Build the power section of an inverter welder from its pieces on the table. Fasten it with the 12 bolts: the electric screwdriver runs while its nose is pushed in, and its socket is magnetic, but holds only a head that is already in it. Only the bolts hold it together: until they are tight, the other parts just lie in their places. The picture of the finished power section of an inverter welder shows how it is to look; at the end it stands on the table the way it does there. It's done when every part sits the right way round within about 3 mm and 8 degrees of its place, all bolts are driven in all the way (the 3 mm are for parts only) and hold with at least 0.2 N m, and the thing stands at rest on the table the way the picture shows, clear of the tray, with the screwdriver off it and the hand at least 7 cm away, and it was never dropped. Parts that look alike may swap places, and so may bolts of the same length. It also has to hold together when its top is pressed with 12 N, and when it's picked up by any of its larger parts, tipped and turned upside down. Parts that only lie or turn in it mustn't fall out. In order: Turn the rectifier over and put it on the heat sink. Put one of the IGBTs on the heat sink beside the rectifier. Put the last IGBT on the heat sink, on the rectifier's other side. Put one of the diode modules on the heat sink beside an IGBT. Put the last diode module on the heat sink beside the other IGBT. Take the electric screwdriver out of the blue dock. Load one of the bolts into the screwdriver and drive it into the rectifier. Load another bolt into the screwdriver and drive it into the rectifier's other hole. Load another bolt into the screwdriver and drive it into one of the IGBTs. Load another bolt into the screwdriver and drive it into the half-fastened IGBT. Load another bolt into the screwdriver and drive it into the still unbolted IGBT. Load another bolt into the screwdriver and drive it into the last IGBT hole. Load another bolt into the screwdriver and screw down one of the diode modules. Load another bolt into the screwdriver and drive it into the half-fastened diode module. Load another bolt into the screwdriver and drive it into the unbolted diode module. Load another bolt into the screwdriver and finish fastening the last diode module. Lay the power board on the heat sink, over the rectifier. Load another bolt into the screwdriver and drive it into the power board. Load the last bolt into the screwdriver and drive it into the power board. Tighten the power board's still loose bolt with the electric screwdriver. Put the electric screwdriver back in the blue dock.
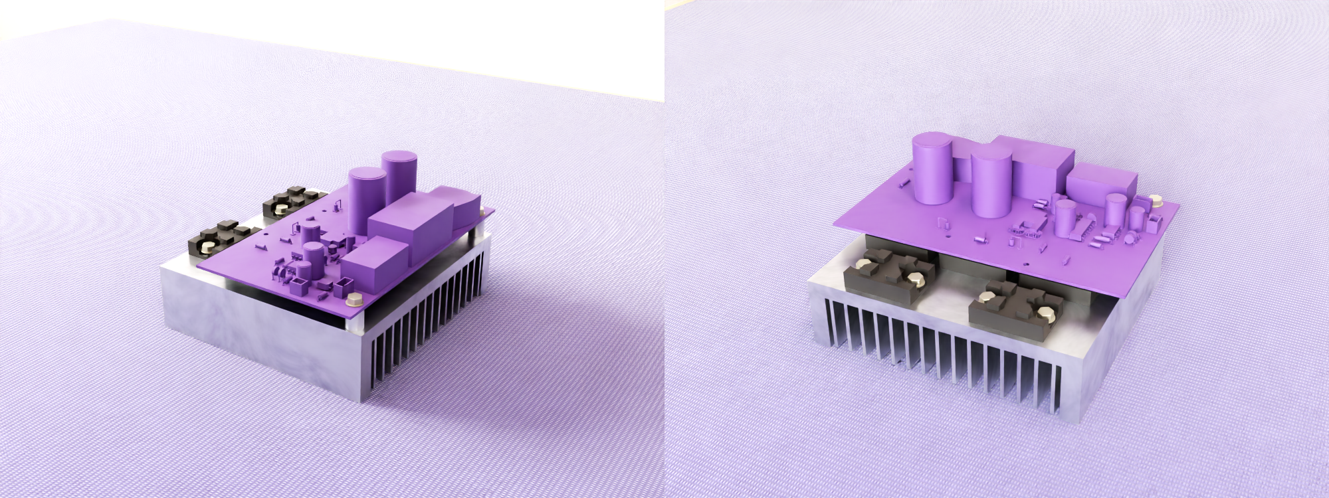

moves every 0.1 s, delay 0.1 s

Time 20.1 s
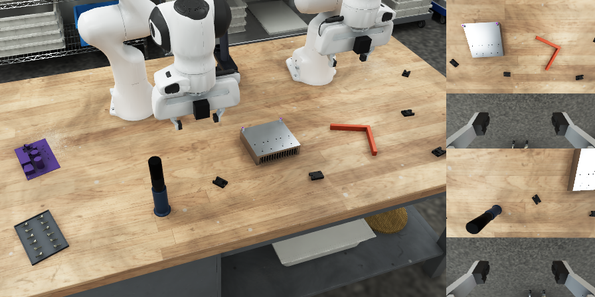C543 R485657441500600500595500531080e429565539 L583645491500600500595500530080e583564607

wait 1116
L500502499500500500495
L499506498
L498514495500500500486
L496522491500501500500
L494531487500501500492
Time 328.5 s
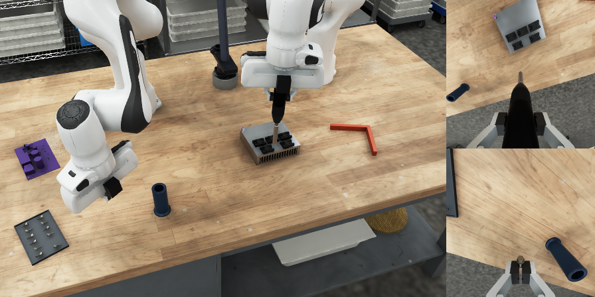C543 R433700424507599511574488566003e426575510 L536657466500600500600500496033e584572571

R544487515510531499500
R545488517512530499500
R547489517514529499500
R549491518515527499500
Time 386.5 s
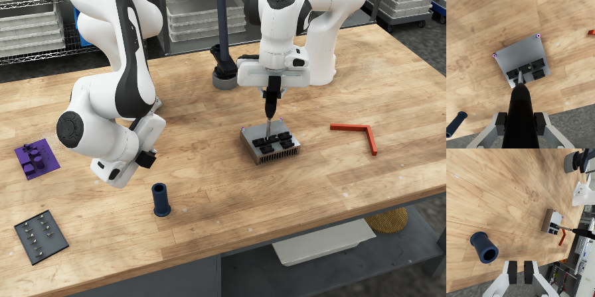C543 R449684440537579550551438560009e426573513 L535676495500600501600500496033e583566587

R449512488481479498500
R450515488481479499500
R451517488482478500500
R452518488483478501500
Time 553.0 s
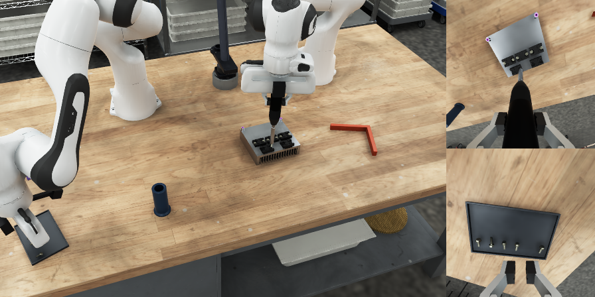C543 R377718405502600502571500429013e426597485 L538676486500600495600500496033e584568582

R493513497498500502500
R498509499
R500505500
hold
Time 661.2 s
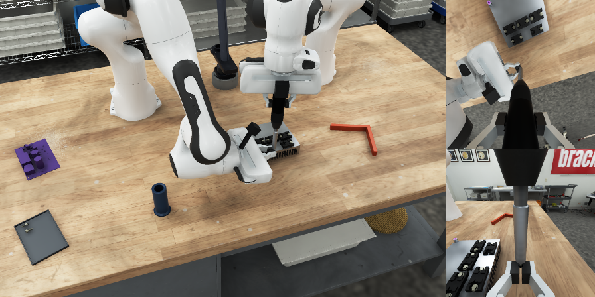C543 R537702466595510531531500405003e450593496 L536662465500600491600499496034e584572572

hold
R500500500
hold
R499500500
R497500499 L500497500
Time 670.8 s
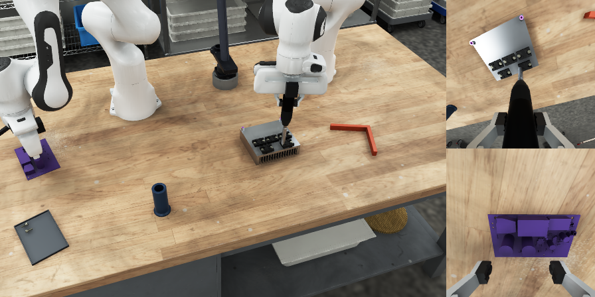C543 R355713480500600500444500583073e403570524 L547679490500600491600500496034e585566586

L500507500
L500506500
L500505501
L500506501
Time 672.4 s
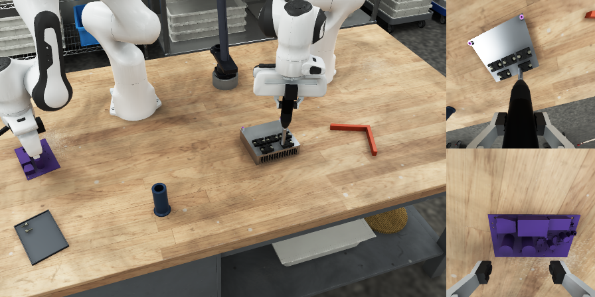C543 R355713480500600500444500583073e403570524 L547681489500600491600499496034e585567585

hold
hold
hold
hold
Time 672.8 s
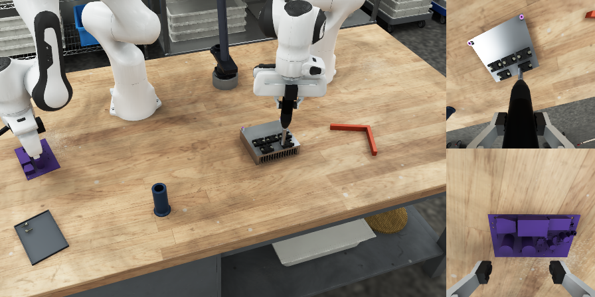C543 R355713480500600500444500583073e403570524 L547681489500600491600499496034e585567585

hold
hold
hold
hold
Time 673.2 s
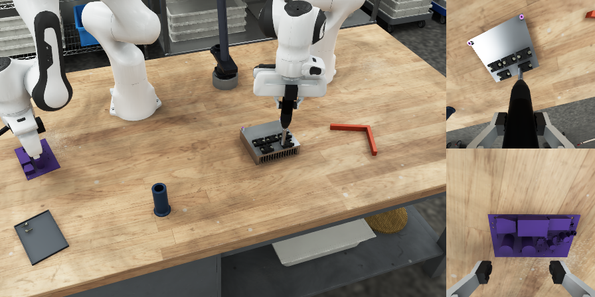C543 R355713480500600500444500583073e403570524 L547681489500600491600499496034e585567585

hold
hold
hold
hold
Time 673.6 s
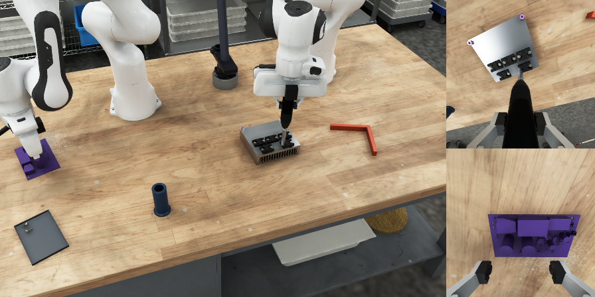C543 R355713480500600500444500583073e403570524 L547681490500600491600499496034e585567585

hold
hold
hold
hold
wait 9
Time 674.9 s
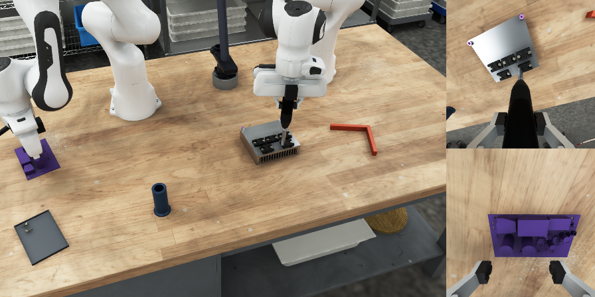C543 R355713480500600500444500583073e403570524 L547681490500600491600499496034e585567585

hold
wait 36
R500501499
R501503499
R501508499
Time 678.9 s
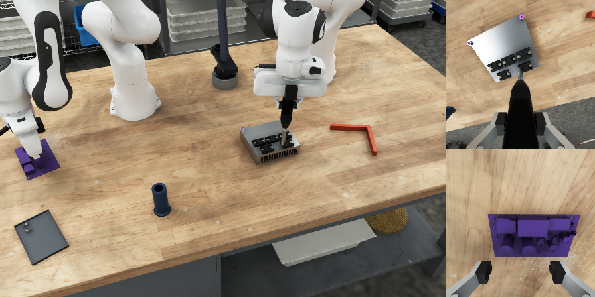C543 R355714480500600500444500583073e403571523 L547681489500600491600499496034e585567585

R502513498501500500500
R502517498501500500503
R502518498
R501517500500500500493
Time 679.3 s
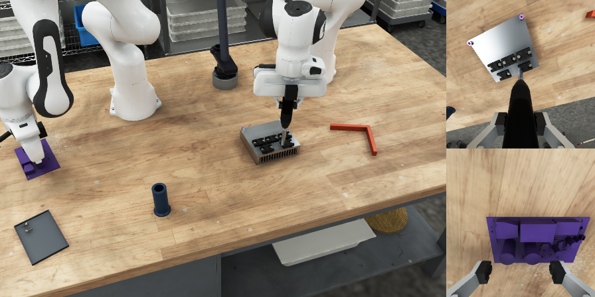C543 R356719480500600501444499583076e400574517 L547681490500600491600499496034e585567585

R501514500e494509486
R500510500
R501507500
R500504501
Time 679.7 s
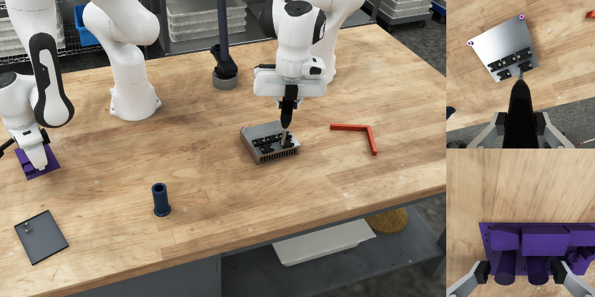C543 R356725479500600501444499583076e398577512 L547681490500600491600499496034e585567585

hold
hold
hold
R500500500500500500460
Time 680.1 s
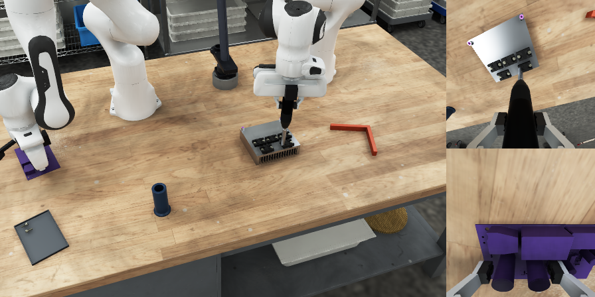C543 R356725480500600500444499583069e398577512 L547681489500600491600499496034e585567585

R500500500500500500460
R500500499500500500460
R500500499500500500490
R500500500500500500490
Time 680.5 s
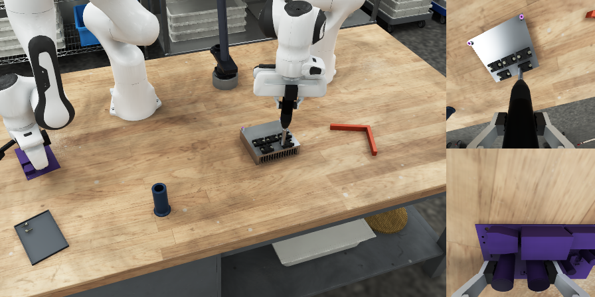C543 R356725479500600500444500583057e398577512 L547681490500600491600499496034e585567585

R500500500500500500490
hold
R500500500
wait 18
R500498500 L500502501
R500495500 L500500500
R500490500 L500497500
R501486500 L501493500
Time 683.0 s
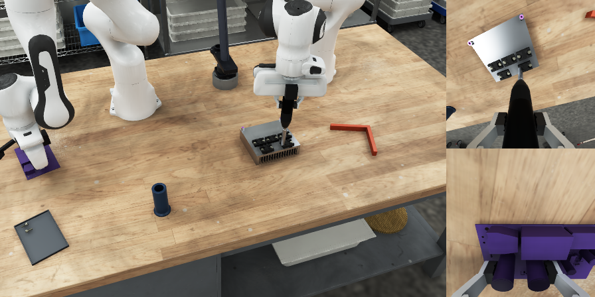C543 R356724479500600500444500583057e399576513 L547681489500600491600499496034e585567585

R503483500500502501500 L502487501
R508482498500503500500 L504480501501500500500
R515484496500505500500 L509478502
R522488494500508500500 L515480503
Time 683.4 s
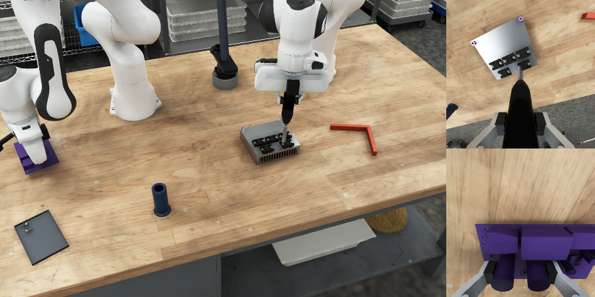C543 R359717479500600500447500585057e405572520 L548675490500600492600500496034e585565591

R530492492500511500500 L523482505
R536493490500513500500 L530484506501500500500
R542494488500513500500 L537484508502500500500
R546495487500514500500 L543484510
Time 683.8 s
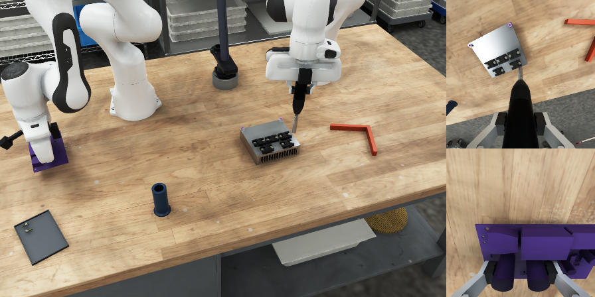C543 R372714476499600500462499593057e410569524 L558668492499600492600500496034e586564600

R549496488500514500500 L547482510
R549497489499514500500 L549482510502499499500
R549497491499513499500 L550482509
R549496492500513499500 L550483508
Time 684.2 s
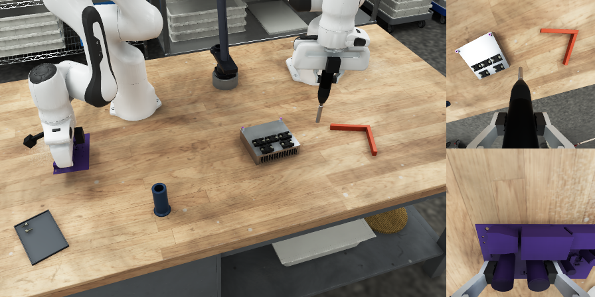C543 R392713471499600500483500599057e416567527 L578661497500600495600500496034e588564610

R550496493500512499500 L551482509502500500500
R551496494500512500500 L551482511
R552496497500511500500 L551481511502499500500
R553495500500511499500 L550482510
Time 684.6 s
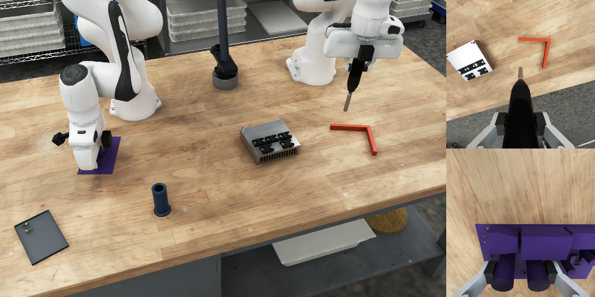C543 R413711468499600500502500600057e420567529 L599654501499600496600501496034e589564616

R553495504500511499500 L550482510502500499500
R552495506500512499500 L549483511502500499500
R551496509500512499500 L544487509
R551496512500512499500 L536494507501499499500
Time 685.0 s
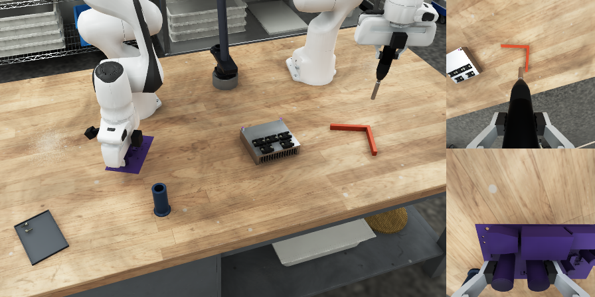C543 R432710470499600500517500599057e423566532 L617648505500600499600500496034e590565618

R550496514500511500500 L527501504
R549496516500512500500 L518503502
R549496519500513499500 L509505501
R548495522500513499500 L503505501
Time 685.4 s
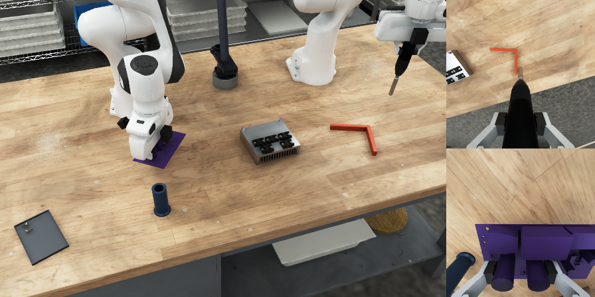C543 R453709475499600500535501594057e427565535 L629648507500600499600500496034e591564617

R547495523500513499500 L500503501
R545496524500515499500
R545496526500516499500
R544495526501516500500
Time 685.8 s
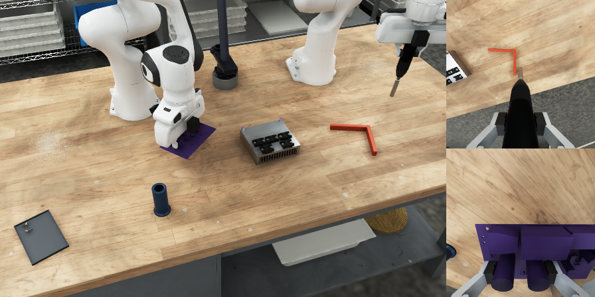C543 R474707486499600499557501582057e432565540 L630649507500600499600500497034e591564617

R544495524501517500500
R544495521501517499500
R546496516500516499500
R548496510500515499500
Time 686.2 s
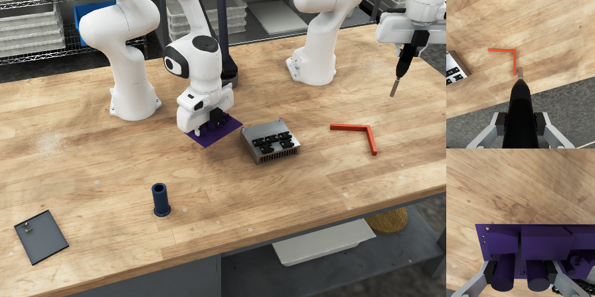C543 R490705495499600499573501568057e435565541 L630649507500600499600500497034e591564617

R550496504501514499500
R551497501501513499500
R551498498500512499500
R549499498500511499500
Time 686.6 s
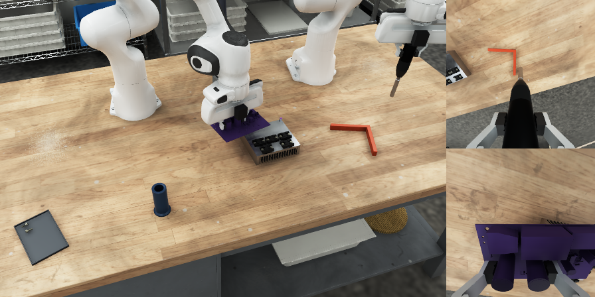C543 R510704498499600500586501551057e442568536 L630649507500600499600500497034e591564617

R543503497500509499500
R534507498500507499500e523512489
R523510498500505499500
R514509499500503499500
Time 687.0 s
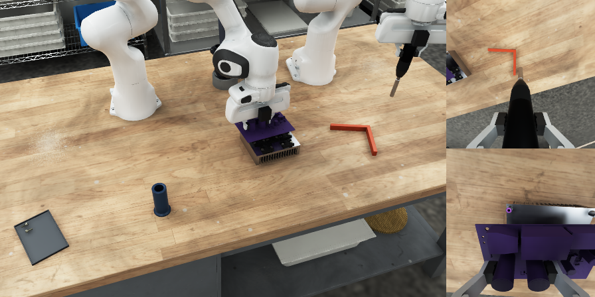C543 R528705497499600499592501538057e452573530 L630649507500600499600500497034e591564617

R506508499
R502506500
hold
R500501500
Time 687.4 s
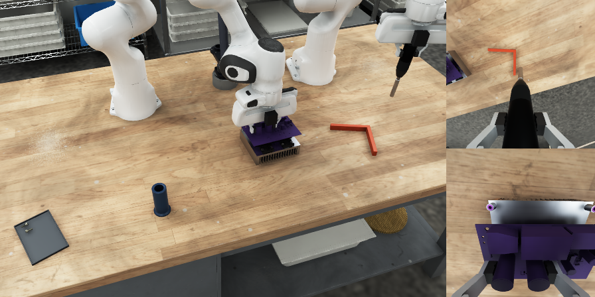C543 R532708497500600499593500536057e456575528 L630649507500600499600500497034e591564617

hold
hold
R500500500500501500500
hold
hold
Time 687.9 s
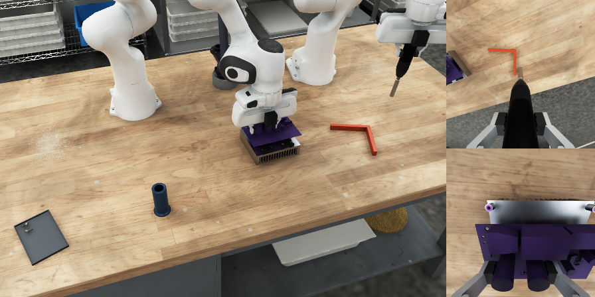C543 R532709497500600499594500535057e456575527 L630649507500600499600500497034e591564617

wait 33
R499500502
R498501505
R497502509
R497504511501501500500
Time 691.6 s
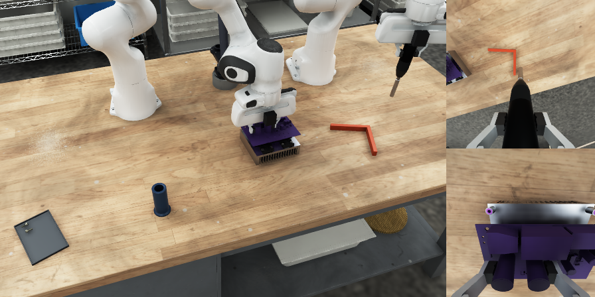C543 R531709499500600499594500535057e456575528 L630649507500600499600500497034e591564617

R497504510
R498505507
R499505504
R499505501
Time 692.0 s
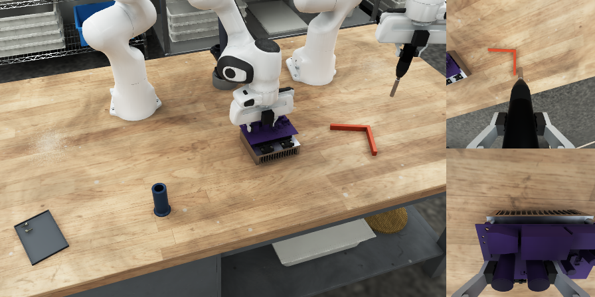C543 R530711502500600500594500534057e457576528 L630649507500600499600500497034e591564617

R499503500
R500502500
R500501500
R500501500
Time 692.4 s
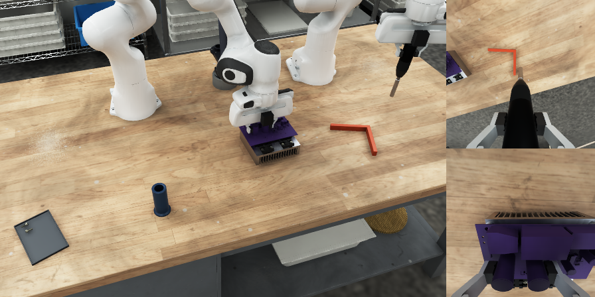C543 R530713502500600500594500534057e458576528 L630649507500600499600500497034e591564617

R499501499
hold
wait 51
R500501500500500500515
hold
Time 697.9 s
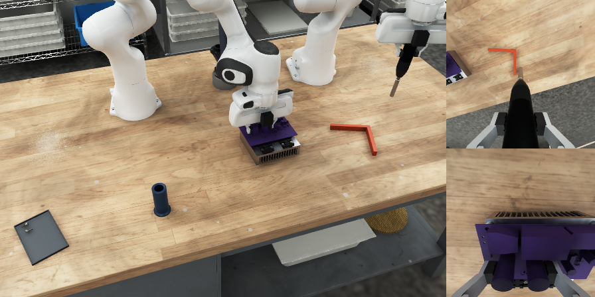C543 R530713502500600500594500534057e457576528 L630649507500600499600500497034e591564617

hold
hold
hold
R500498500
R500495501
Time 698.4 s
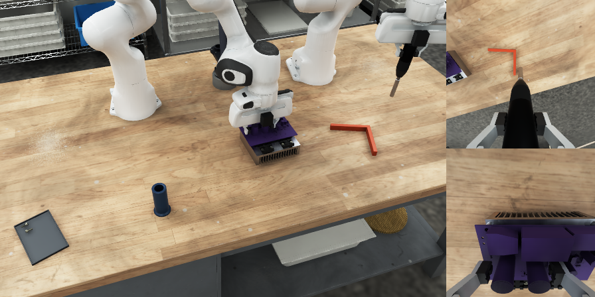C543 R529713502500600500594500534072e458576528 L630649507500600499600500497034e591564617

R500489500
R500484500
R498480498500499500500
R495479497500498500500
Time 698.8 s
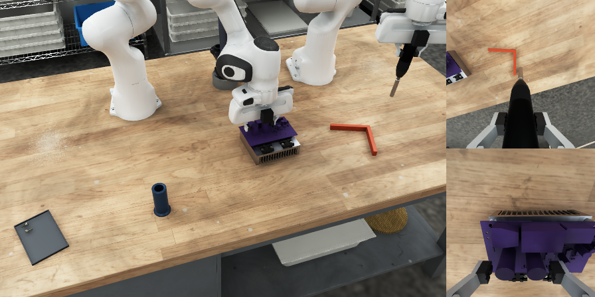C543 R529708502500600500594500534072e454573530 L630649507500600499600500497034e591564617

R489482493500496500500
R483487491501494501488
R476494487501492501500
R469499484501489501463
